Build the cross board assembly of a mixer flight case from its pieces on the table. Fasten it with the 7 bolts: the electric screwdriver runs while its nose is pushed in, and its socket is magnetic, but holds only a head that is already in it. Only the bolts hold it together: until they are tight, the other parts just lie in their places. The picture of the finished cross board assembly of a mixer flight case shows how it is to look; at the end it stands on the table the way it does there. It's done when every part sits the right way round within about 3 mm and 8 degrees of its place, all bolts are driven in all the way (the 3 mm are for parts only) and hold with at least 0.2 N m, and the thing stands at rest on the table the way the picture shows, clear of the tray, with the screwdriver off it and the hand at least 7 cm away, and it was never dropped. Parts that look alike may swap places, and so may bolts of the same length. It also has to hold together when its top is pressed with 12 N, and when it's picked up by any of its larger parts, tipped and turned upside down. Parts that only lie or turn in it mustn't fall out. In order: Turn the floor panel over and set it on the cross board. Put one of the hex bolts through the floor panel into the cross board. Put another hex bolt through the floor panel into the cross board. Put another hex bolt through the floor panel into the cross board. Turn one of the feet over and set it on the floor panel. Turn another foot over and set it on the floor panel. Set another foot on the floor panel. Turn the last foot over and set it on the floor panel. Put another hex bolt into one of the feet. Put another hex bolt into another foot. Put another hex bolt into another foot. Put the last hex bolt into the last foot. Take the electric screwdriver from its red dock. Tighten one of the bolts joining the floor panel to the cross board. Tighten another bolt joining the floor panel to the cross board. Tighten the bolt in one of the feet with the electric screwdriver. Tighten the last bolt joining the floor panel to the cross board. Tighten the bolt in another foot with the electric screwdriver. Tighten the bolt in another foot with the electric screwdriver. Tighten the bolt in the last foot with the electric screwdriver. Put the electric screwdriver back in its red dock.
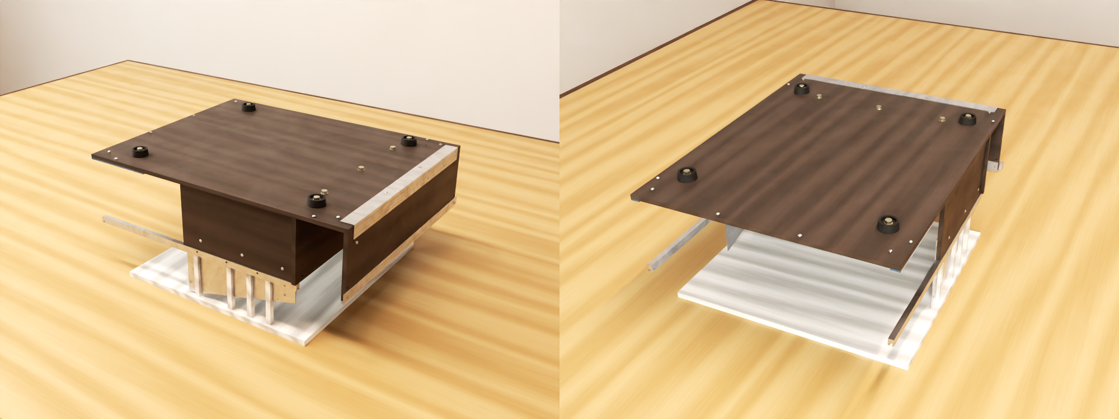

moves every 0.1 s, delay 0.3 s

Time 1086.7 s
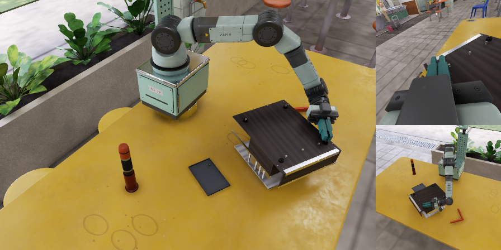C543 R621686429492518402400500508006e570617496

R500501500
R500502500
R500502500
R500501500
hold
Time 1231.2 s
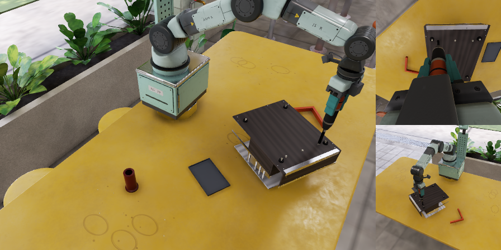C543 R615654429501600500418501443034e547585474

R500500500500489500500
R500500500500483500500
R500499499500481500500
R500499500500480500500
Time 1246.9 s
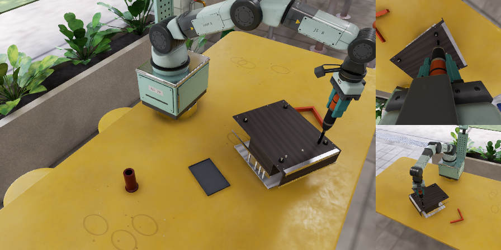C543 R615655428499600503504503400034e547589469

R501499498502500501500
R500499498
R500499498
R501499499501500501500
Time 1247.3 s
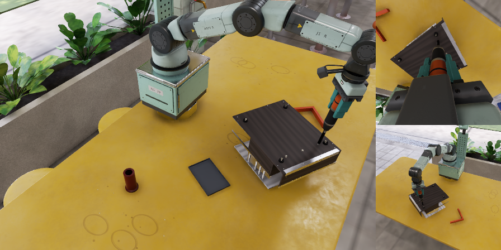C543 R616654427497600504504504400034e549594468

hold
hold
hold
hold
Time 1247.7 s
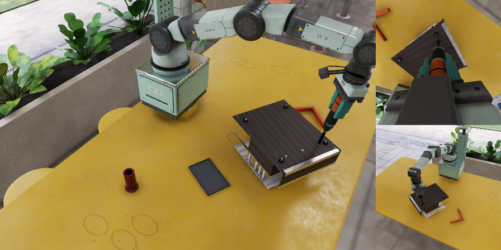C543 R616654427496600506504506400034e550597467

hold
hold
hold
hold
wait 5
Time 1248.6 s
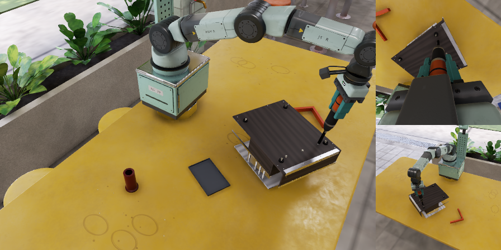C543 R616655427496600506504507400034e550598467

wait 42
R500500500
hold
R500501500
hold
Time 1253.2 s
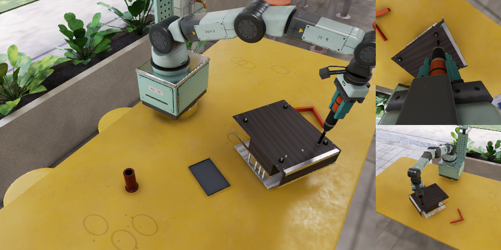C543 R616655427496600506504507400034e550598467

hold
hold
hold
hold
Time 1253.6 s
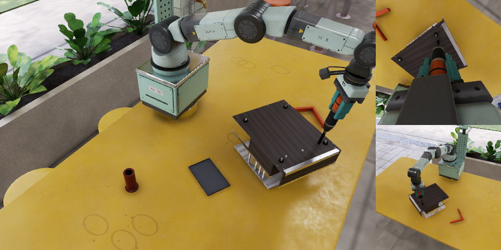C543 R617655427496600506504507400034e550598467

hold
hold
hold
hold
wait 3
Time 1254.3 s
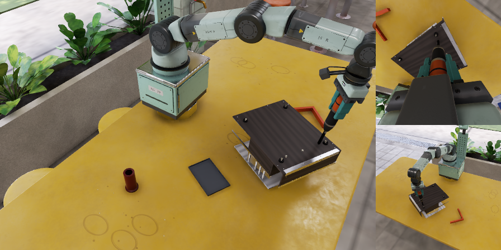C543 R617655427496600506504507400034e550598467

hold
hold
hold
hold
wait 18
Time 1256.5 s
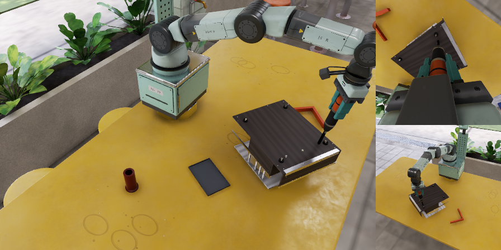C543 R617655427496600506504507400034e550598467

hold
hold
hold
hold
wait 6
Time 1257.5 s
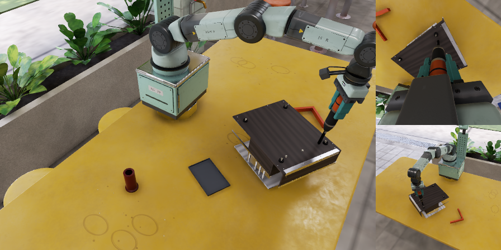C543 R617655427496600506504507400034e550598467

hold
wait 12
R500502500
R500503500
R500504500
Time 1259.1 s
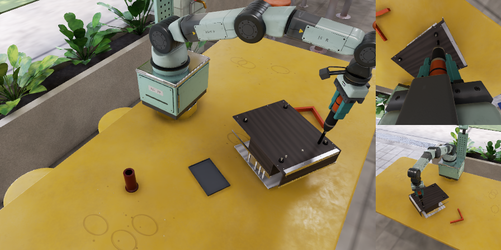C543 R617655427496600506504507400034e550598467

hold
R500504500
hold
hold
hold
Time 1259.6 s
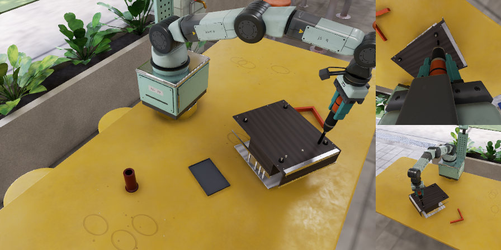C543 R617655427496600506504507400034e550598467

R500504500
hold
hold
hold
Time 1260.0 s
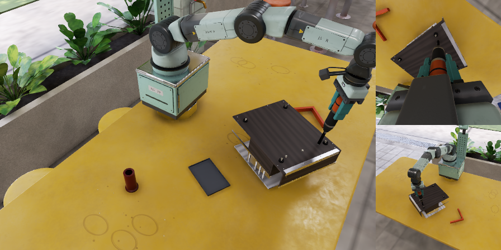C543 R616655427496600506504506400034e550598467

hold
R500503500
R500502500
R500500500
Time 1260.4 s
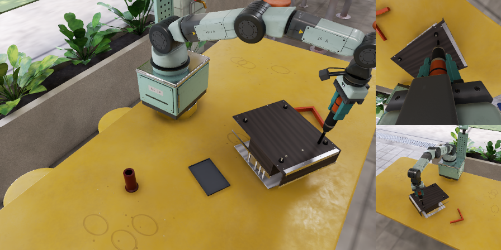C543 R616656427496600507504507400034e550598467

R500500500
R500500500
hold
hold
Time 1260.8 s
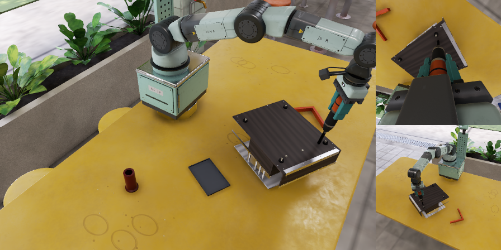C543 R616655427496600507504507400034e550598467

hold
hold
hold
hold
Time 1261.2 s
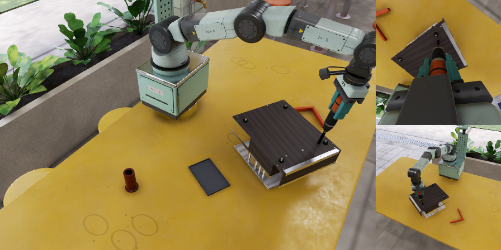C543 R616655427496600507504507400034e550598467

hold
hold
hold
hold
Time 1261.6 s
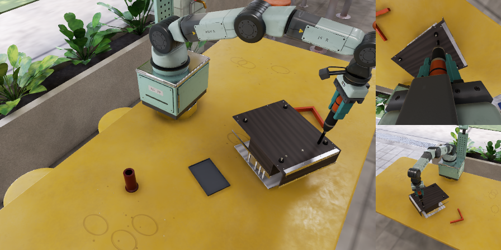C543 R616655427496600507504507400034e550598467

hold
hold
hold
hold
hold
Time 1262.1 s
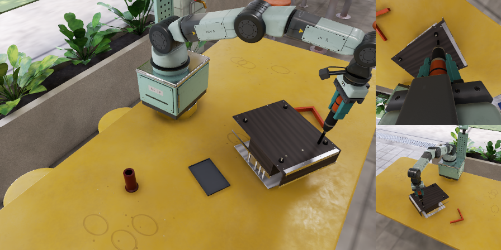C543 R616655427496600507504507400034e550598467

hold
hold
hold
hold
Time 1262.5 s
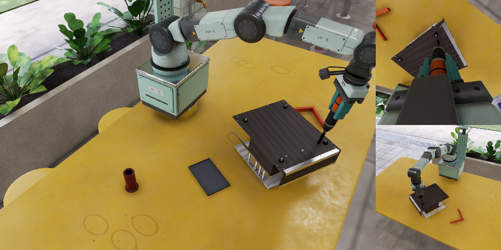C543 R616655427496600507504507400034e550598467

hold
hold
hold
hold
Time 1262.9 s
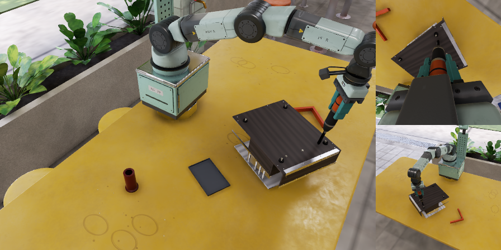C543 R616655427496600507504507400034e550598467

hold
hold
hold
hold
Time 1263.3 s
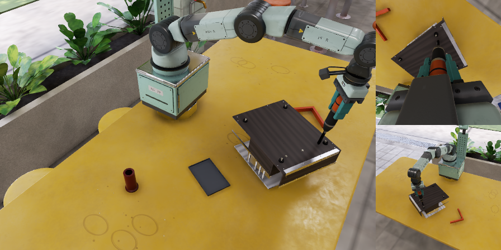C543 R616655427496600507504507400034e550598467

hold
hold
hold
hold
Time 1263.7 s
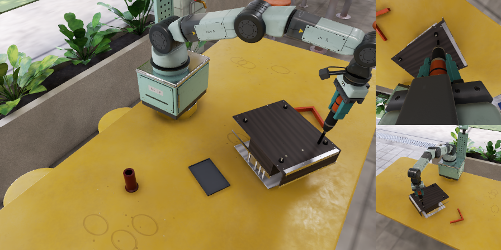C543 R616655427496600507504507400034e550598467

hold
hold
hold
hold
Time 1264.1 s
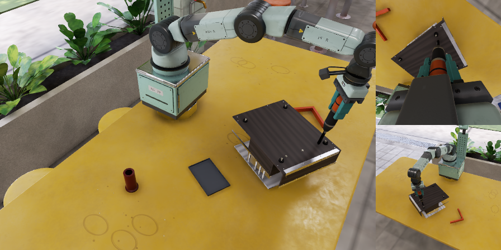C543 R616655427496600507504507400034e550598467

hold
hold
hold
hold
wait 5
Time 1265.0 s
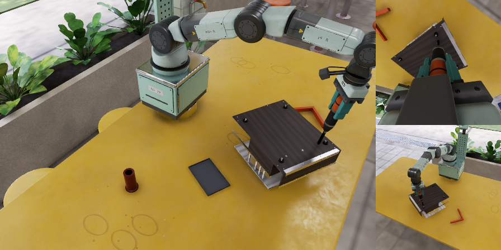C543 R616655427496600507504507400034e550598467

hold
hold
hold
hold
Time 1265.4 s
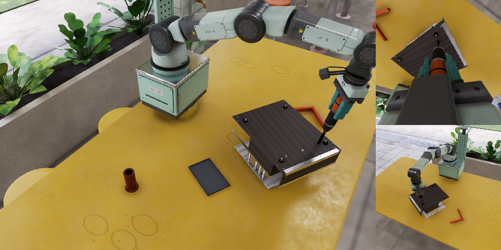C543 R616655427496600507504507400034e550598467

hold
hold
hold
hold
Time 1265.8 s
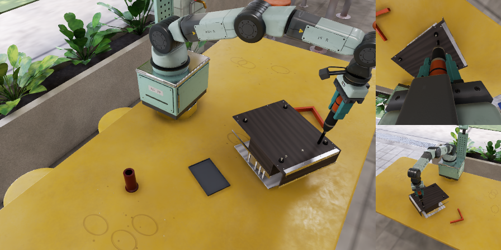C543 R616655427496600507504507400034e550598467

hold
hold
hold
hold
